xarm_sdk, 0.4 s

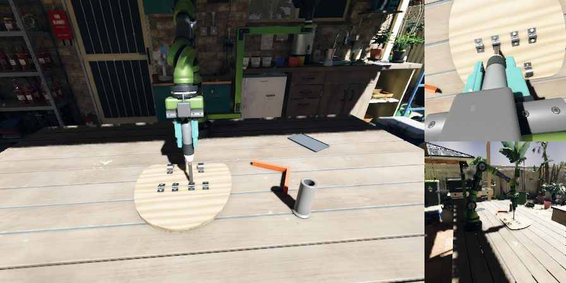R 419 -10 168, 16 0 -99, -2 -100 0, 32. Camera 906 29 422, -88 5 -47, 7 100 -2
arm.set_servo_cartesian([419.0, -9.8, 168.0, 180.0, -9.2, -1.1])
arm.set_gripper_position(288)

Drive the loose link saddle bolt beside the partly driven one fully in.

arm.set_servo_cartesian([419.4, -9.9, 168.4, 179.7, -9.7, -1.1])
arm.set_gripper_position(4)
